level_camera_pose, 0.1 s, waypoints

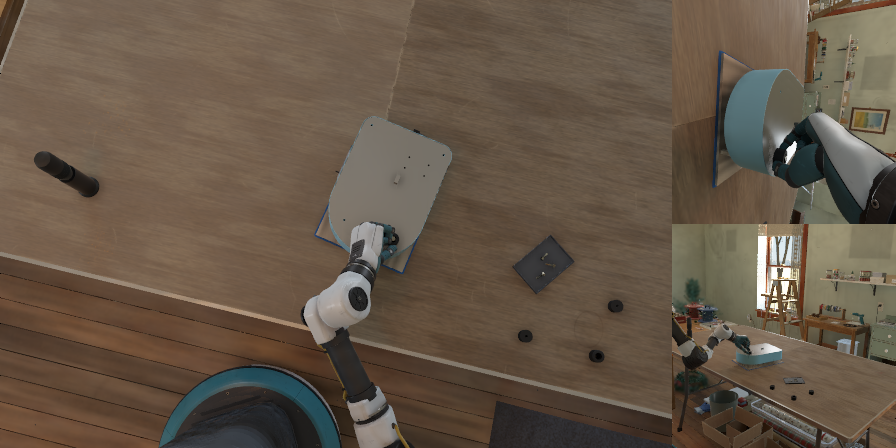R 111 1160 191, 68 70 20, -28 0 96, 8, tips 15 31 124, 15 64 125, 7 45 64, -11 43 57, -22 41 52. Base. Camera 1259, 0 98 19, 100 0 0
R528790298568570520472500596008t500500500i500500500m500500500r500500500l500500500 B500500500

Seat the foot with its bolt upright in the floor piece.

R528790298568570521472498596022t500490500i500509500m500499505r500499504l501498504
